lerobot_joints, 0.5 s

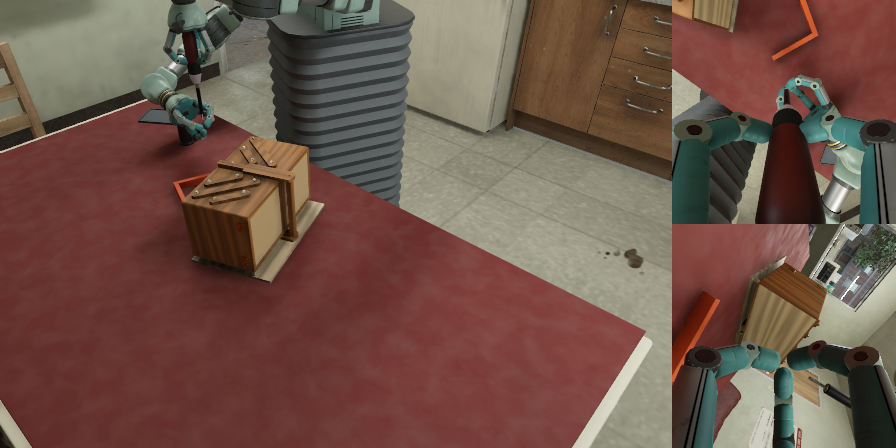R joints 56 4 -75 47 -63 81 55, 467 163 128, -39 90 -19, -8 18 98, 9, tips 0 -13 132, 11 6 133, -11 6 133. L joints 103 37 -91 108 -117 115 41, 464 162 314, 0 2 -100, 99 12 0, 25, tips 0 23 132, 18 -9 132, -17 -8 132. Torso joints 400. Base. Camera 634 1547 835, -29 -74 -61, -93 37 -1
{"right_j1.pos": 55.5, "right_j2.pos": 4.0, "right_j3.pos": -75.2, "right_j4.pos": 47.5, "right_j5.pos": -62.8, "right_j6.pos": 81.0, "right_j7.pos": 55.1, "right_grip.pos": 6, "right_thumb_x.pos": 0.0, "right_thumb_y.pos": -12.6, "right_thumb_z.pos": 132.4, "right_index_x.pos": 10.9, "right_index_y.pos": 5.8, "right_index_z.pos": 132.6, "right_middle_x.pos": -10.9, "right_middle_y.pos": 5.9, "right_middle_z.pos": 132.7, "left_j1.pos": 102.9, "left_j2.pos": 36.6, "left_j3.pos": -91.2, "left_j4.pos": 108.4, "left_j5.pos": -117.1, "left_j6.pos": 115.1, "left_j7.pos": 40.6, "left_grip.pos": 18, "left_thumb_x.pos": 0.0, "left_thumb_y.pos": 22.5, "left_thumb_z.pos": 131.6, "left_index_x.pos": 17.8, "left_index_y.pos": -9.1, "left_index_z.pos": 131.5, "left_middle_x.pos": -17.1, "left_middle_y.pos": -8.3, "left_middle_z.pos": 131.5, "t1.pos": 400.3, "forward.pos": 0.0, "left.pos": 0.0, "turn_left.pos": 0.0}

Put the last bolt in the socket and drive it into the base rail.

{"right_j1.pos": 57.2, "right_j2.pos": 7.0, "right_j3.pos": -75.4, "right_j4.pos": 45.7, "right_j5.pos": -62.6, "right_j6.pos": 86.5, "right_j7.pos": 51.5, "right_grip.pos": 16, "right_thumb_x.pos": 0.0, "right_thumb_y.pos": -18.0, "right_thumb_z.pos": 132.5, "right_index_x.pos": 15.0, "right_index_y.pos": 8.7, "right_index_z.pos": 132.6, "right_middle_x.pos": -15.0, "right_middle_y.pos": 8.8, "right_middle_z.pos": 132.7, "left_j1.pos": 106.8, "left_j2.pos": 41.6, "left_j3.pos": -93.5, "left_j4.pos": 107.0, "left_j5.pos": -116.6, "left_j6.pos": 117.2, "left_j7.pos": 33.4, "left_grip.pos": 7, "left_thumb_x.pos": 0.0, "left_thumb_y.pos": 6.6, "left_thumb_z.pos": 120.5, "left_index_x.pos": -2.2, "left_index_y.pos": 3.9, "left_index_z.pos": 114.5, "left_middle_x.pos": -3.1, "left_middle_y.pos": -0.2, "left_middle_z.pos": 120.5, "t1.pos": 400.4, "forward.pos": 0.1, "left.pos": 0.0, "turn_left.pos": 0.0}
